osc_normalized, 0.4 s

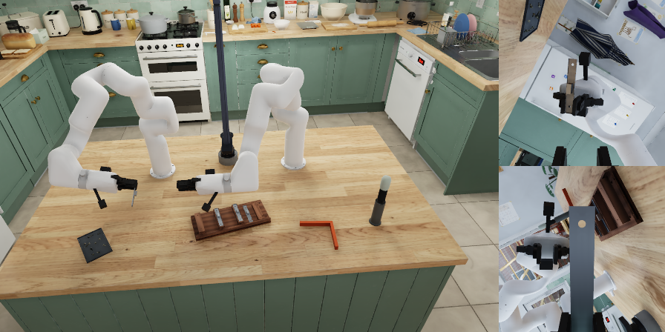R 402 -373 201, -1 97 -24, -43 -22 -88, 15. L 436 -161 205, -1 -100 0, 50 -1 86, 22. Camera 1444 44 1028, -80 4 -60, 7 100 -3

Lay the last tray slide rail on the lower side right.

[0.023, 0.525, 0.102, 0.295, 0.102, -0.014, 1.00, 0.000, -0.004, -0.001, 0.000, 0.000, 0.000, 0.51]
